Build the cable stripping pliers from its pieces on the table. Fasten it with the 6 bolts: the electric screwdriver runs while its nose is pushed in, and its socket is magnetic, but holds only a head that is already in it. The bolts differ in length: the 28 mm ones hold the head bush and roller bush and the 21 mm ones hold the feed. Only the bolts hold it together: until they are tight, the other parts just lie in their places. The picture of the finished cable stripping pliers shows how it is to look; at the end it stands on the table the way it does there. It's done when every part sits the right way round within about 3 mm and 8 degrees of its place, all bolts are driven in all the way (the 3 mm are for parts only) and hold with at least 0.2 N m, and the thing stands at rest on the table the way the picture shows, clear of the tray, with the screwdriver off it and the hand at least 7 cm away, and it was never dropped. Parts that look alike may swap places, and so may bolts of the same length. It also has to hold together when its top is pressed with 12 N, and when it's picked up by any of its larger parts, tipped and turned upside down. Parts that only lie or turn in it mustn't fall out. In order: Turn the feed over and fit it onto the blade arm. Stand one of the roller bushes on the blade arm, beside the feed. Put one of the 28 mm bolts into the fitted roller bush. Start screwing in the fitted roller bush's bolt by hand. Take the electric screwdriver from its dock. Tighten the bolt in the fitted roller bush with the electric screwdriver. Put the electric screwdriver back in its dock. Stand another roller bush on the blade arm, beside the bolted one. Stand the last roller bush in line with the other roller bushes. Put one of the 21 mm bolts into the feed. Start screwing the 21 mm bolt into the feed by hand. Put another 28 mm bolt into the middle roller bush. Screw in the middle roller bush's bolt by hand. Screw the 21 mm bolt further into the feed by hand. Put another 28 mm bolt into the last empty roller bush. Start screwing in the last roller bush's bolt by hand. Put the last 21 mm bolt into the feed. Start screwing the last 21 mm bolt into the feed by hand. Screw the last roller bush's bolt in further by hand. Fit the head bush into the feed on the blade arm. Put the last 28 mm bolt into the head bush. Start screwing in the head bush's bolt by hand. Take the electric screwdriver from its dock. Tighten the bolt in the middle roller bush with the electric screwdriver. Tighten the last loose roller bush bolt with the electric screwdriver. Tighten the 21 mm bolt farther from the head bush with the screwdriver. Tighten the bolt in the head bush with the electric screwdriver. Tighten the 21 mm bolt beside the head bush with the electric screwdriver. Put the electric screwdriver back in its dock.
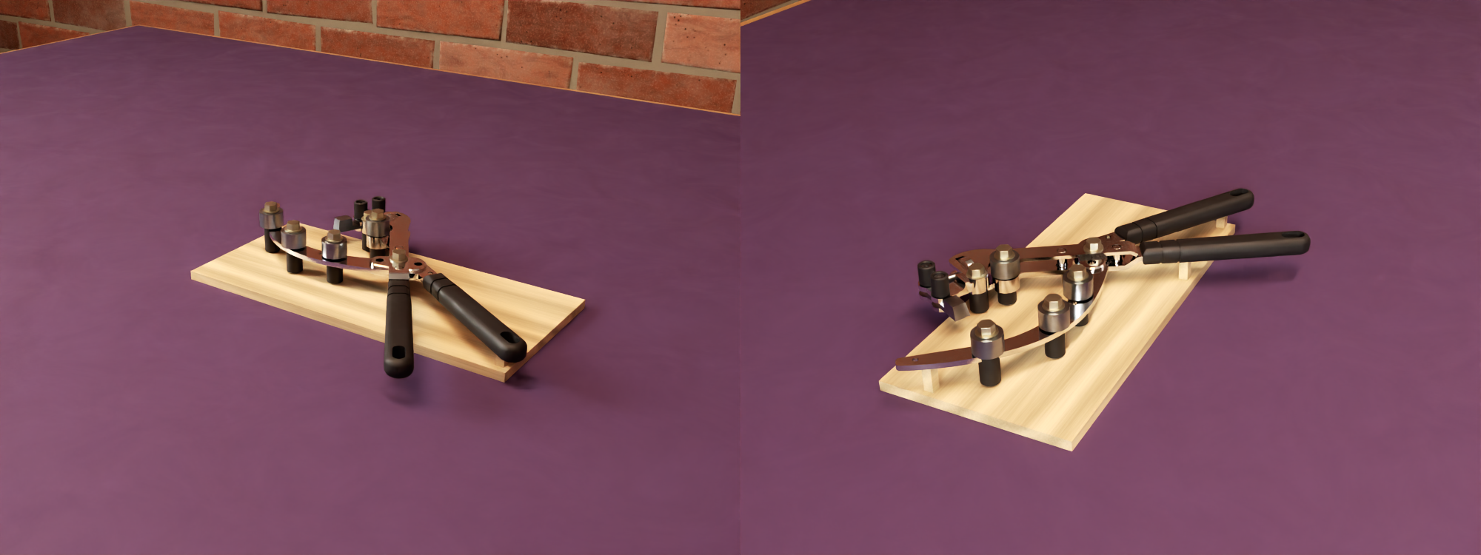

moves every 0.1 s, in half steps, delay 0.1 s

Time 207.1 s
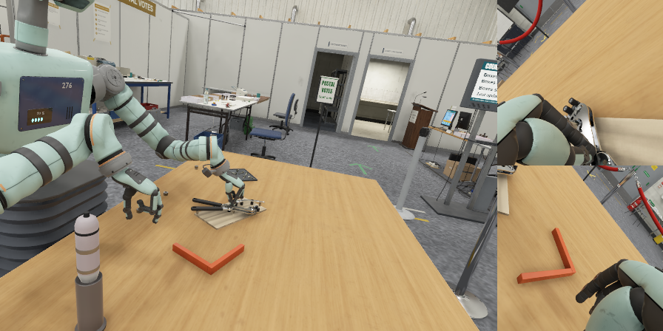C518 R453585388498600501600502495029t513511605i512568606m505536562e397561325 L502606463500600499401500487000t509462604i515459605m505463563e430580515

L496500504t504495498i501505498
L496502504t504490496i502510496m500500498
Lt502501500i499499500
L499504504i499497501
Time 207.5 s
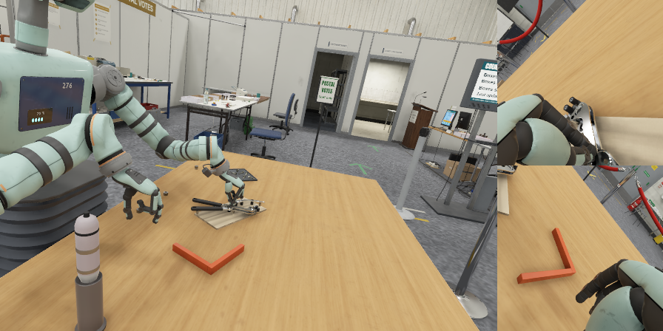C518 R453585388498600501600502495029t513511605i512568606m505536562e397561325 L502606463500600499401500487000t510462603i516462604m505463561e430581516

L499506501m500501500
Lt503501501i499497501m500500501
L497504503t508466480i507533475m500500499
Lm501500497
